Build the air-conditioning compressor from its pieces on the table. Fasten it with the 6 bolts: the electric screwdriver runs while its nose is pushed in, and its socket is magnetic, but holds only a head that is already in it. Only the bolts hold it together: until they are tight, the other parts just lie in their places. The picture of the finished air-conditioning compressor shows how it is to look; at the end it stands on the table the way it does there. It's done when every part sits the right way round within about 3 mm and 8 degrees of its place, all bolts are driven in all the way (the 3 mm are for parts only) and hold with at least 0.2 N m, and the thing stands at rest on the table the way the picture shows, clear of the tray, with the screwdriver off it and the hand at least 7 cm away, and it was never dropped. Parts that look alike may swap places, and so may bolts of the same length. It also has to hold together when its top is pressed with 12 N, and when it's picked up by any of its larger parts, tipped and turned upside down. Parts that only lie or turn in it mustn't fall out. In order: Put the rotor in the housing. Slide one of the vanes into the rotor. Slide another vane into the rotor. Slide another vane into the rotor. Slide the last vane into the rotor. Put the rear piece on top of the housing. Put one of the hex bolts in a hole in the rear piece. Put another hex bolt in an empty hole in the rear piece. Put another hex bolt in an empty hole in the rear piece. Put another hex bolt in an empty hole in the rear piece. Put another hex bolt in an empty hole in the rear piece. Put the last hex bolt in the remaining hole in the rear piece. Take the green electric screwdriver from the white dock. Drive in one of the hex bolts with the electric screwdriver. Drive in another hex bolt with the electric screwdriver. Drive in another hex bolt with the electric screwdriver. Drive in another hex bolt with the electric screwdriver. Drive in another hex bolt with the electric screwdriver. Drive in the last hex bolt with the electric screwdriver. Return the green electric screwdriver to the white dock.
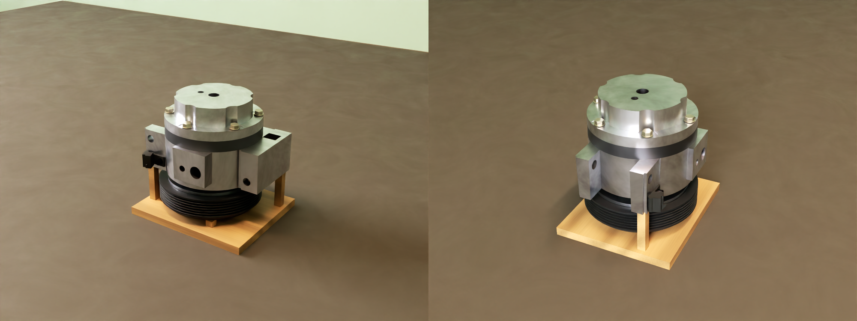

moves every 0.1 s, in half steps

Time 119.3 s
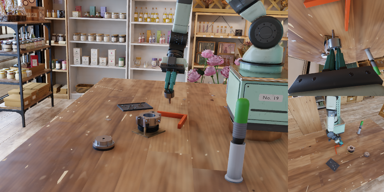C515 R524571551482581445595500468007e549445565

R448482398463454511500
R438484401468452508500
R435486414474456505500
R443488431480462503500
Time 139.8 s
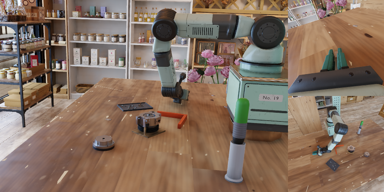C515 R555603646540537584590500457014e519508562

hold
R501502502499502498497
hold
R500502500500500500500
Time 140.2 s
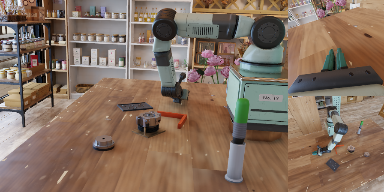C515 R555603646541537583590499456011e519508562

hold
hold
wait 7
Re494514477
hold
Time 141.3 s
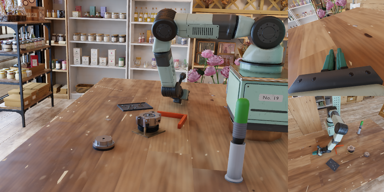C515 R555603646540537583590500457011e519509560

hold
hold
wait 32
R500498500498500501500
R500492497494500502500
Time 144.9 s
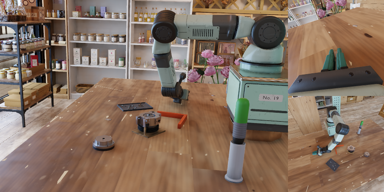C515 R555603646540538583590500457011e519510559

R502484496488500504500
R501482494480500510500
R501480492474500513500
R501478492470500514500
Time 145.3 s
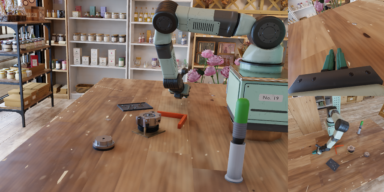C515 R555600645538548579590500457011e520499560

R501478492467500516500
R500480490465500517500
R500484490465500517500
R500490490465502517500
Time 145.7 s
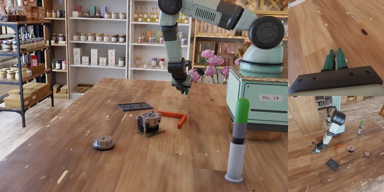C515 R555595643531570564590500457011e526481568

R500494490465500517500
R501496489465500517500
R503496490465500517500
R500498490465500517500
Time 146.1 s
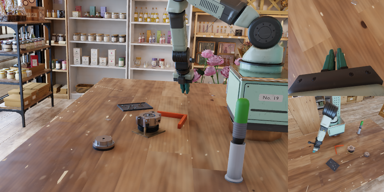C515 R555594640520589541590500457011e536470579

R500500490465500517500
R500500490464500516500
R501500492464500516500
R501504489465500517500
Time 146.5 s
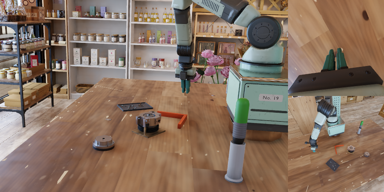C515 R555594638509598517590499457011e540468585

R501508489467500516500
R500512487465500517500
R501516489465500517500
R501522489465500517500
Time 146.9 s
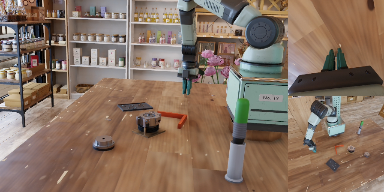C515 R555597635496600492590500457011e547470596

R500526487467500516500
R501522492471502515500
R501516494477500513500
R500512497483500508500
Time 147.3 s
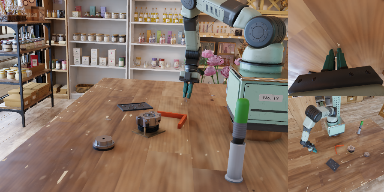C515 R556601633487595472590500457011e552478606

R499506498489500506500
R500504497
hold
R500500500
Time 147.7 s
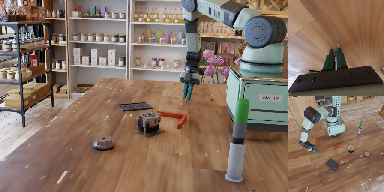C515 R556602633484593466590500457011e554480608

hold
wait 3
R500502500
R500504500
R500506500
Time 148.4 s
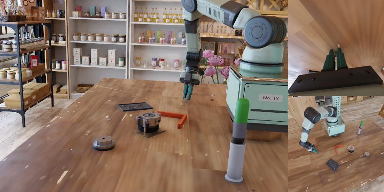C515 R556603633484593466590500457011e554480609

R500506500
R502506499
R500500500
hold
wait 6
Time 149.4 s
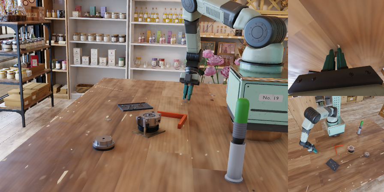C515 R556603633484593466590500457011e554481609

R500500500500500500515
hold
hold
hold
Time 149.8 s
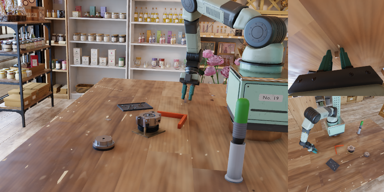C515 R556603633484593466590500457026e554481609

hold
R500500500502494499500
R500498500502486499500
R499498498502478499500
R496498498503474498500
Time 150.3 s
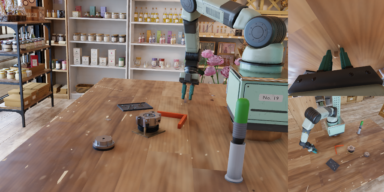C515 R556603633487593466594500465026e553481608

R495498497506468498500
R498498497506464498500
R498500497504462499500
R498500497506462501500
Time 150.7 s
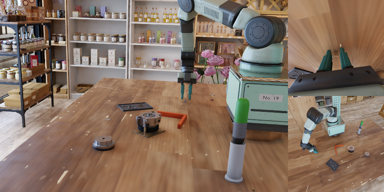C515 R555602632497595467600500490026e549480604

R498498494507462499500
R498498494507462499500
R499498496506462501500
R500498497506462501500
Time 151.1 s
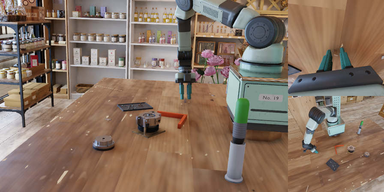C515 R554602631504596472599500515026e546479601

R500496497506462501500
R498498497504462502500
R499498496505462503500
R502498496505462503500
